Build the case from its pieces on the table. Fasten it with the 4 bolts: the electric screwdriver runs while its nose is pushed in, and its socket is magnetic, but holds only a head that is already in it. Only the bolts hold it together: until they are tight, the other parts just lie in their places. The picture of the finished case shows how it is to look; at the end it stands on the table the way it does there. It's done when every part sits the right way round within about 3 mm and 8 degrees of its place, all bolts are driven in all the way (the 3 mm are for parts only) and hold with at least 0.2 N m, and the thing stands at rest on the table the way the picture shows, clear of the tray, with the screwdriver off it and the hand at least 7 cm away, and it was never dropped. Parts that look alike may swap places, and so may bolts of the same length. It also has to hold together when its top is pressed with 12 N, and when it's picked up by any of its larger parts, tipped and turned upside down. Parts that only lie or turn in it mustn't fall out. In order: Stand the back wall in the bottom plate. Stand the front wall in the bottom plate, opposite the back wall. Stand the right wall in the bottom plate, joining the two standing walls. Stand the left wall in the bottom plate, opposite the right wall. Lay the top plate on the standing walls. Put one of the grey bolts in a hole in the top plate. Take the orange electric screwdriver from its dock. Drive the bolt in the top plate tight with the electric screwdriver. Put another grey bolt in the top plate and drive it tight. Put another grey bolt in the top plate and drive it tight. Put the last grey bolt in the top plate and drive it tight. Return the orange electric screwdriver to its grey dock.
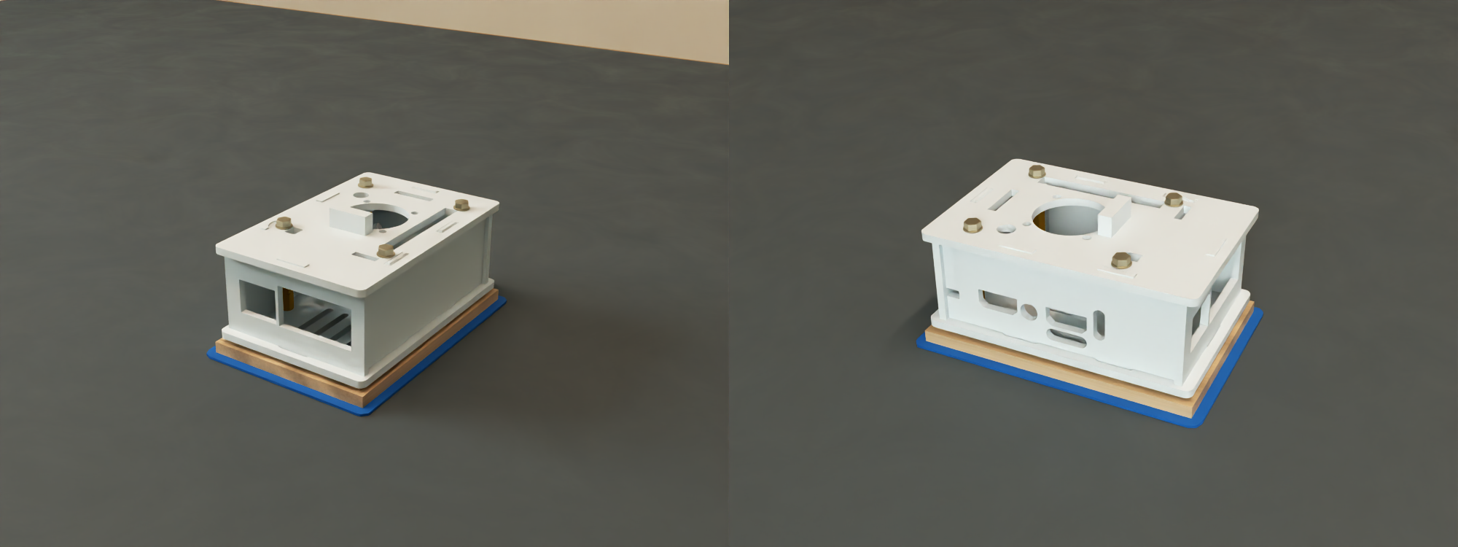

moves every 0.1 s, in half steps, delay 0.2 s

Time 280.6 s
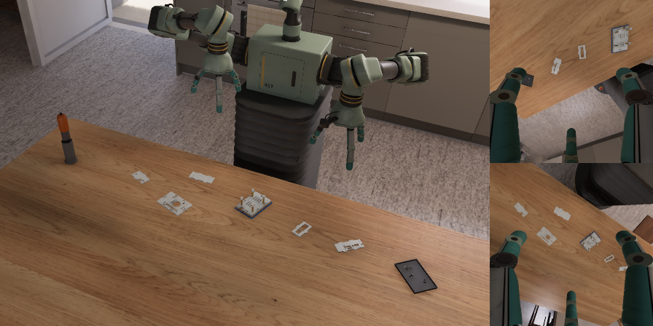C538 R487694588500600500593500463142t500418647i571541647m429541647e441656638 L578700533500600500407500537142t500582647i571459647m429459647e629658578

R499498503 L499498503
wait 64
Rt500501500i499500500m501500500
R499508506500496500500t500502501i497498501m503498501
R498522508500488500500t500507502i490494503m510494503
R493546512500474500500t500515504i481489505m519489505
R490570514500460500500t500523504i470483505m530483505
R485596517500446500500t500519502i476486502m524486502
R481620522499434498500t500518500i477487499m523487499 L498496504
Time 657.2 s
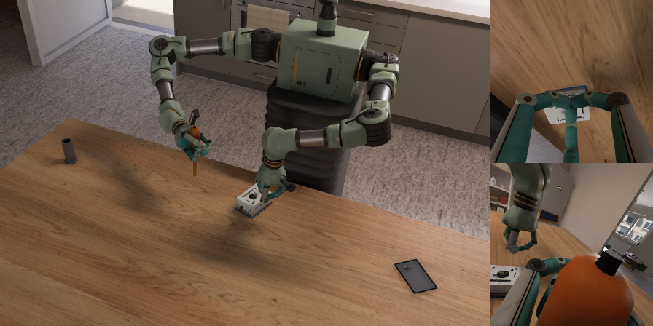C538 R477734562552498415415511448000t500500636i486485580m501499586e434697671 L528766551495600504471502404001t500509631i507495631m493496631e599689545

Ri532517439m486514434 L445522533
Ri534518441m485515435 L464518522
Ri534519441m486514434 L480512514
Rm485515435 L491508508t500496497
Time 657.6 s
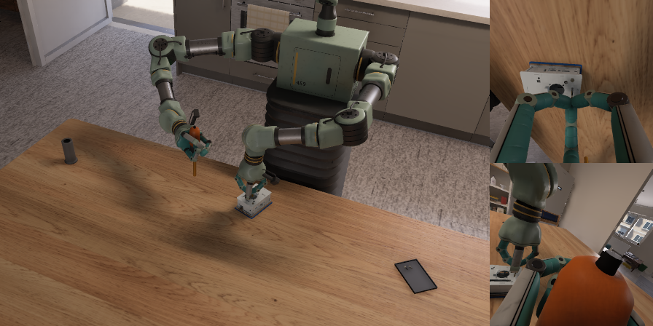C538 R477734562552498415415511448000t500500636i486485580m501499586e434697671 L514770558495600504490503401001t500509631i506495631m493496631e585694551

Ri533517441m486514434
Rm485515435
Rm486514434 L504498502500500500500i496504495
Ri535518440m485515435 L504496502
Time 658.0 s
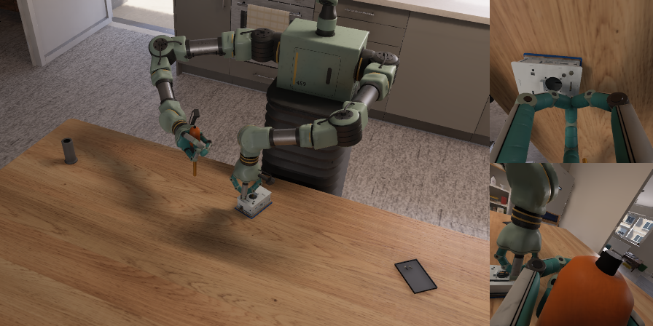C538 R478734562552498415415511448000t500500636i486485580m501499586e434697671 L511772559494600504490503401001t500509631i507495631m493496631e583695552

Rm486514434
Ri535518441m485515435 L503496501
Rm486514434
Ri533517439m485515435
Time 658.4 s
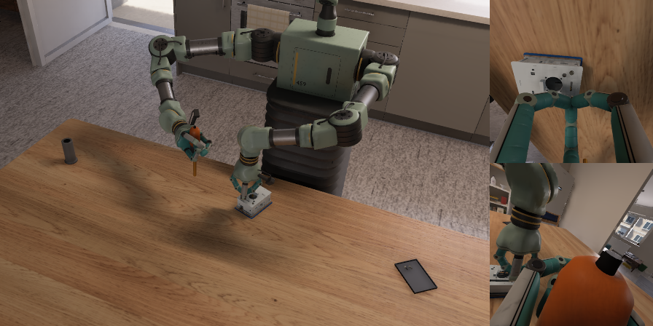C538 R477734562552498415415511448000t500500636i486485580m501499586e434697671 L512772559495600504490503401001t500509631i507496631m493496630e583695552

Ri532517439m486514434
Ri534518441m485515435 L504506502
Ri534519441m486514434 L505516504500498500500m503502499
Rm485515435 L506520505
Ri533517441m486514434 L505518504
Rm485515435 L504516502
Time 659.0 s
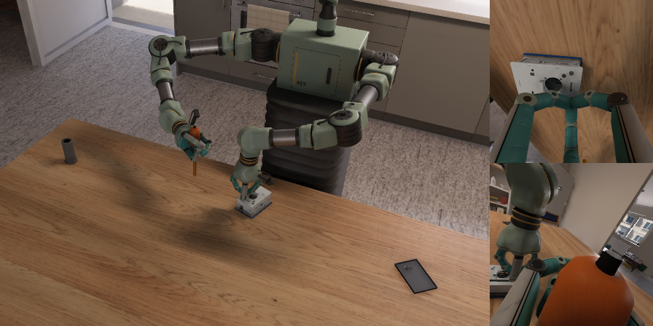C538 R477734562552498415415511448000t500500636i486485580m501499586e434697671 L512773559495600504491503401001t500509631i507496631m493496631e583696552

Rm486514434 L504514502
Ri535518440m485515435
Rm486514434
Ri535518441m485515435
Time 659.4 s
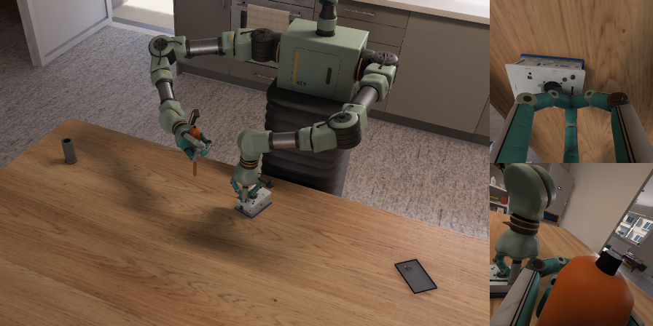C538 R477734562552498415415511448000t500500636i486485580m501499586e434697671 L512776560495600504491504400001t500509631i507496631m493496631e583698552

Rm486514434
Ri533517439m485515435
Ri532517439m486514434
Ri534518441m485515435
Ri534519441m486514434 Lt500498498i497503497m502501499
Rm485515435 Lt500499500i499500500m501500500
Ri533517441m486514434 Lt500501500i501499500m499499500
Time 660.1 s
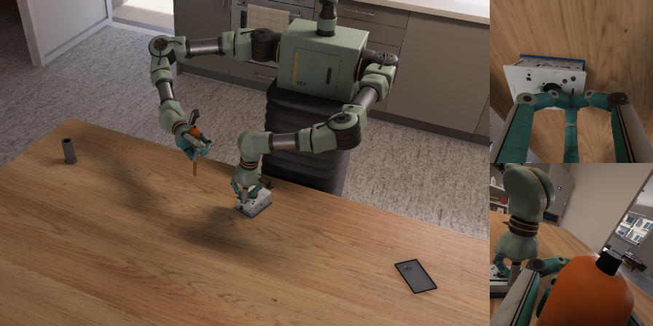C538 R477734562552498415415511448000t500500636i486485580m501499586e434697671 L512776560495600504491504400001t500509631i507496631m493496631e583698552

Rm485515435 Lt500503500i502498500m497499500
Rm486514434 Lt500504500i503498500m497498500
Ri535518440m485515435 Li504498501m496498501
Rm486514434 Lt500502501m497498501
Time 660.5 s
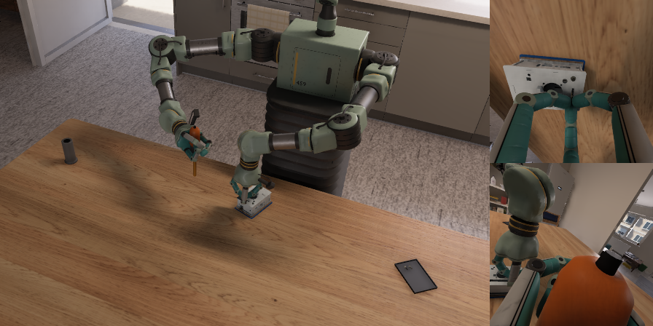C538 R477734562552498415415511448000t500500636i486485580m501499586e434697671 L512776560495600504491504400005t500512631i509494631m492495631e583698552

Ri535518441m485515435
Rm486514434 L503492501t500501501i502500501m498499501
Ri533517439m485515435 L504480502i501500501
Ri532517439m486514434 L504470502t500507500i507497501m493497501
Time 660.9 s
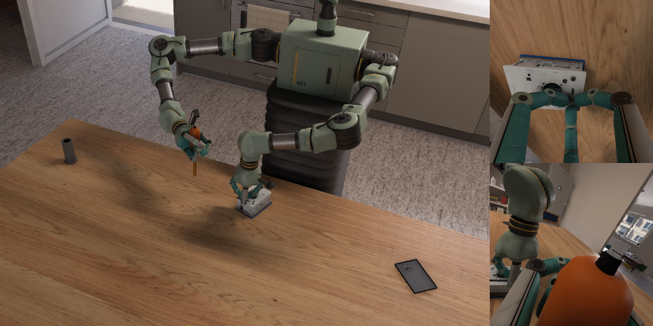C538 R477734562552498415415511448000t500500636i486485580m501499586e434697671 L512776560495600504491503400011t500514632i511493632m489493632e583698552

Ri534518441m485515435 L502470503i506496500
Ri534519441m486514434 L502478503
Rm485515435
Ri533517441m486514434
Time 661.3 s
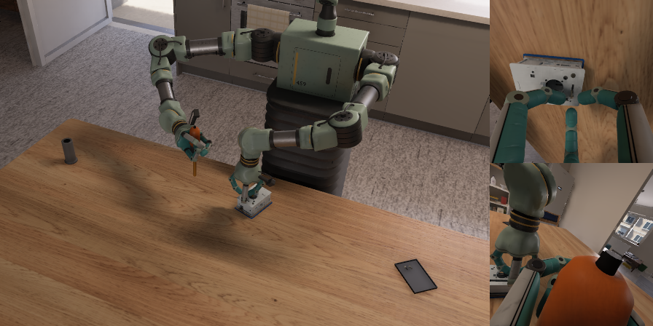C538 R477734562552498415415511448000t500500636i486485580m501499586e434697671 L512773560495600504491503400024t500520632i517490632m483490633e584696552

Rm485515435
Rm486514434
Ri535518440m485515435
Rm486514434
Ri535518441m485515435
Rm486514434
Ri533517439m485515435
Rm486514434
Ri534518441m485515435
Ri534519441m486514434
Rm485515435
Ri533517441m486514434
Rm485515435
Rm486514434
Ri535518440m485515435
Rm486514434
Ri535518441m485515435
Rm486514434
Ri533517439m485515435
Rm486514434
Ri534518441m485515435
Ri534519441m486514434
Rm485515435
Ri533517441m486514434
Rm485515435
Rm486514434
Ri535518440m485515435
Rm486514434
Ri535518441m485515435
Rm486514434
Ri533517439m485515435 L511490498
Rm486514434 L519482492
Ri534518441m485515435 L533470485499504503500
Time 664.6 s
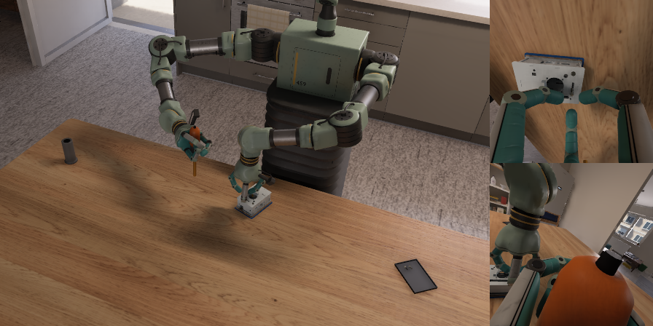C538 R477734562552498415415511448000t500500636i486485580m501499586e434697671 L512772560495600504491504400025t500521632i518489632m482490633e584695551

Ri534519441m486514434 L546460476499512503500
Rm485515435 L551462472498532511500
Ri533517441m486514434 L548470474494556519500
Rm485515435 L540482480489578527500
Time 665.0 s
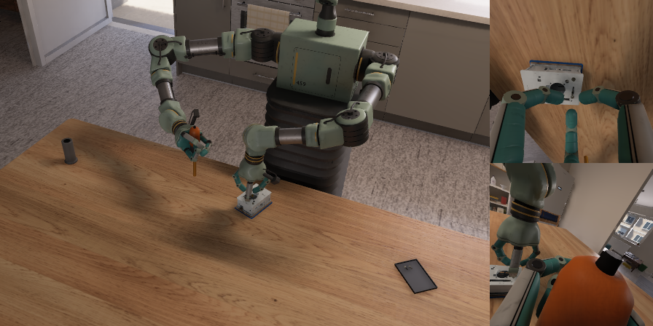C538 R477734562552498415415511448000t500500636i486485580m501499586e434697671 L517768556493600504486503401026t500521632i518489632m482490633e590692548

Rm486514434 L536492485484592530500
Ri535518440m485515435 L533494485481598532500
Rm486514434 L531496486477600533500
R512498497i535518441m485515435 L533498487472600534500
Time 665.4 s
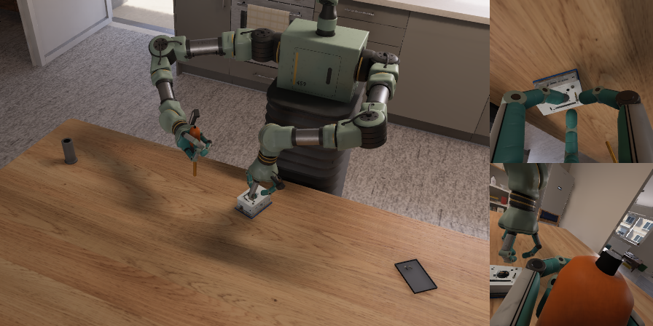C538 R478734562552498415415511448000t500500636i486485580m501499586e434697671 L522766553480598503446492416026t500521632i518489632m482490633e602691544

R523498491m486514434 L532498490468600534500
R548498482i533517439m485515435 L532500490462598533500e575504490
R567498471m486514434 L531498489459598533500
R589498461i534518441m485515435 L530498487455596533500
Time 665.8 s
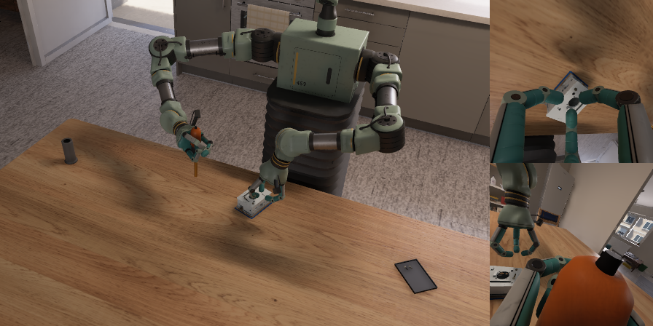C538 R480734561552498415415511448000t500500636i486485580m501499586e434698670 L526766551465594503415470457026t500521632i518489632m482490633e615692542

R608500453i534519441m486514434 L530498487452594533500
R620502449m485515435e520552419 L530498487448592533500
R628504446501502502500i533517441m486514434 L530498487445590533500
R626504450m485515435e529550405 L530498487442584532500
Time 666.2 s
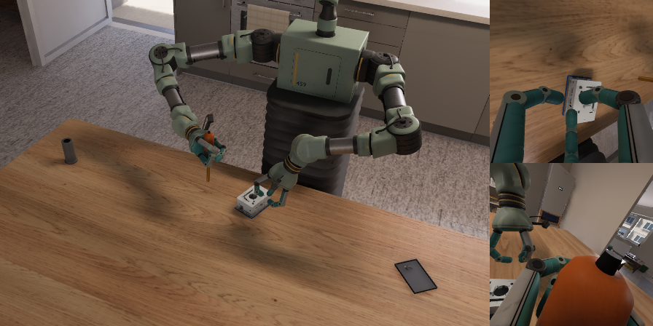C538 R494734554552498415415511448000t500500636i486485580m501499586e435704661 L530766549451587502414451510026t500521632i518489632m482490633e626692541

R616504454m486514434 L531500489441580531500
R596504463i535518440m485515435 L528502491448566526500
R573506472m486514434 L521504495459550521500
R548508482i535518441m485515435 L513506498473532514500
